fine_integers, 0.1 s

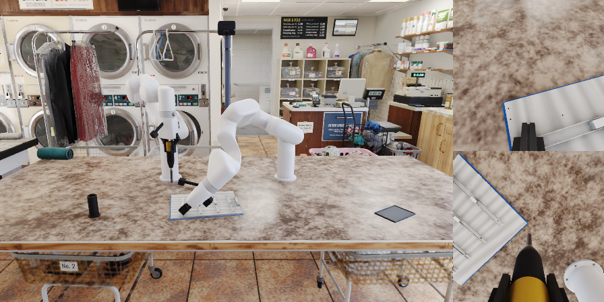R 295 -279 247, 0 2 -100, -57 -82 -1, 35. L 530 -185 40, -8 -70 -71, -99 12 0, 0. Camera 1715 -6 627, -96 0 -27, 0 100 0
29462,-27861,24721,-29831,9369,63,3523,53022,-18505,3993,16410,-18479,6767,0

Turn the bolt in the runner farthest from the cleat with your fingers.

29455,-27871,24835,-29829,9373,61,0,52964,-18473,4140,16398,-18478,6796,0
